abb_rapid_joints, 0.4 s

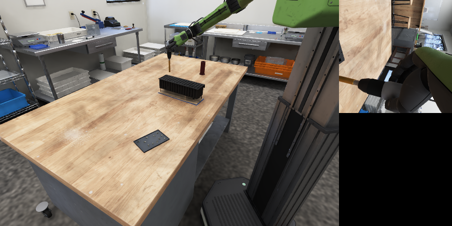R joints -27 70 46 49 -2, 360 -703 299, 68 -51 -53, 60 80 0, 27, tips 14 23 124, 25 65 125, 7 65 126, -10 43 56. Torso joints 903. Base. Camera 558 554 606, -13 -83 -54, -99 16 0
MoveAbsJ [-27.0,69.5,45.8,49.0,-1.9], vmax, fine, tool0;
g_MoveTo 26.8;
Set_thumb [14.4,23.3,124.5];
Set_index [24.7,65.4,125.3];
Set_middle [6.9,64.6,125.6];
Set_ring [-10.1,43.0,55.8];
Set_torso [903.4];
Set_base [0.0,0.0,0.0];

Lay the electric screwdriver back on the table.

MoveAbsJ [-27.4,70.3,45.3,50.5,-1.5], vmax, fine, tool0;
g_MoveTo 11.5;
Set_thumb [18.6,54.3,113.5];
Set_index [21.7,48.5,119.3];
Set_middle [5.9,52.7,120.6];
Set_ring [-10.1,42.8,55.5];
